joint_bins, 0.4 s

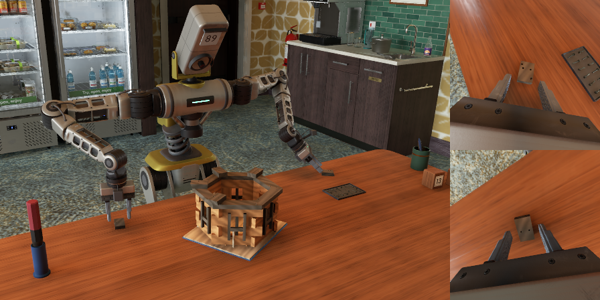R joints 91 103 -121 132 -111 69 48, 233 -388 39, -1 0 -100, 26 97 0, 56. L joints 82 115 -134 130 -3 -56 115, 223 532 34, 43 56 -70, 79 -61 0, 57. Torso joints 377. Base. Camera 1688 -857 827, -80 49 -34, 52 85 1

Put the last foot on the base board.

123 122 121 122 122 117 132 117 128 128 128 128 128 128 128 132 128 128 128 128
